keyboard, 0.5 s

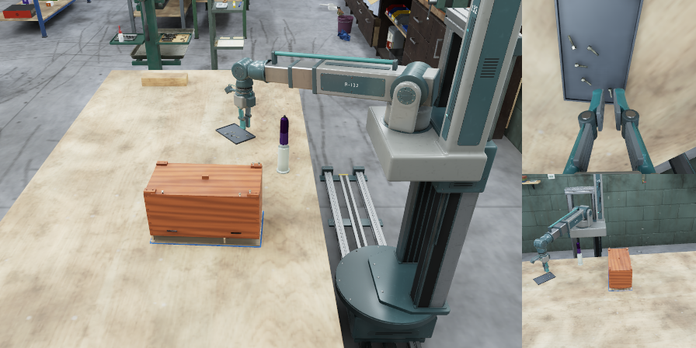R -64 846 1657, 0 100 0, 70 0 72, 12. Base. Camera 899, 0 55 84, 100 0 0

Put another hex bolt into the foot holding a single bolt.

> f27 s1 q4
